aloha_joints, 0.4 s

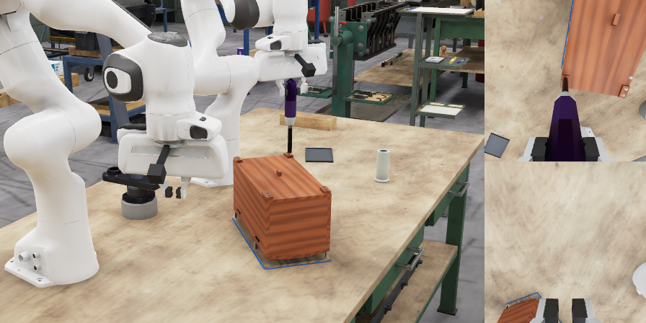R joints 4 -26 -18 149 -9 56 66, 439 -460 299, 0 0 -100, -96 -29 0, 11. L joints 28 -33 2 148 1 64 -187, 383 170 357, 3 -1 -100, -60 -80 -1, 28. Camera 1131 -1455 757, -46 83 -32, 88 48 -1
[0.496, -0.582, 0.034, 2.575, 0.014, 1.115, -3.261, 0.35, 0.067, -0.458, -0.314, 2.604, -0.163, 0.983, 1.146, 0.14]

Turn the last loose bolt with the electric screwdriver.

[0.498, -0.576, 0.031, 2.592, 0.018, 1.098, -3.266, 0.22, 0.067, -0.457, -0.314, 2.604, -0.163, 0.983, 1.146, 0.14]
